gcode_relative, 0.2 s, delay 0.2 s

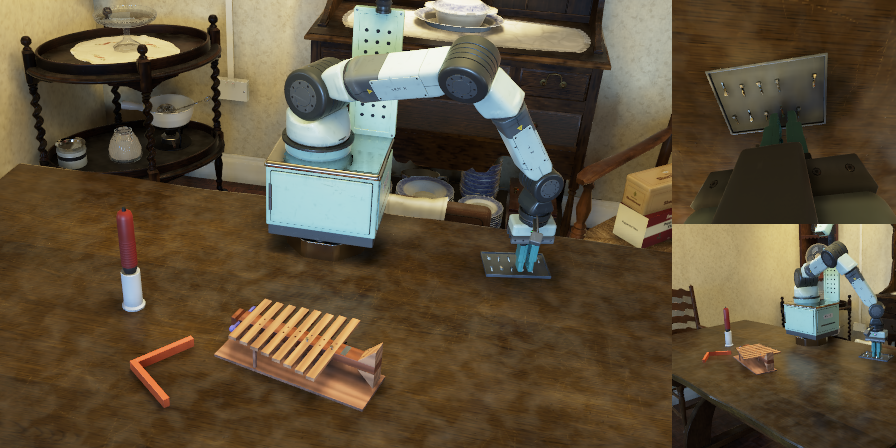R 26 463 26, -6 -1 -100, -25 97 1, 12. Camera 1684 339 1072, -84 -16 -51, -21 98 4

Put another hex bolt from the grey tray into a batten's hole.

G91 G1 X-0.6 Y0.1 Z-3.9
